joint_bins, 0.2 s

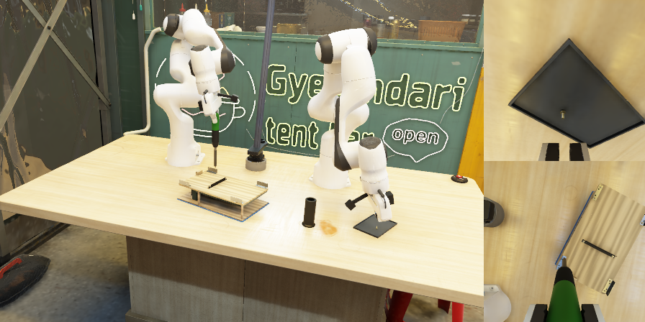R joints 24 -39 19 159 29 55 -77, 299 -98 305, -4 24 -97, 98 18 0, 30. L joints 11 20 -36 151 -15 12 -82, 429 564 54, -8 24 -97, -96 -29 1, 9. Camera 1814 463 717, -90 -27 -34, -29 96 3

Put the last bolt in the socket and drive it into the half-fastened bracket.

128 128 128 128 128 128 128 0 170 144 98 126 120 131 155 31
